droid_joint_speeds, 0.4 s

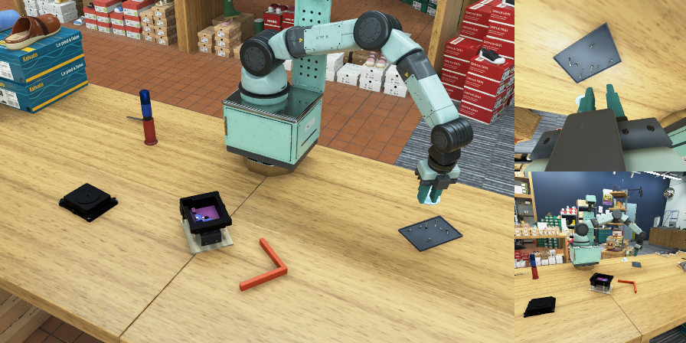R joints -88 64 -24 69 32 63 22, 116 533 117, -16 -12 -98, 58 -82 1, 24. Camera 1320 670 973, -72 -40 -57, -48 88 0

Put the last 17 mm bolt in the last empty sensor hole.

[0.15, 0.66, 0.15, -1.05, 0.03, 0.48, 0.29, 0.74]
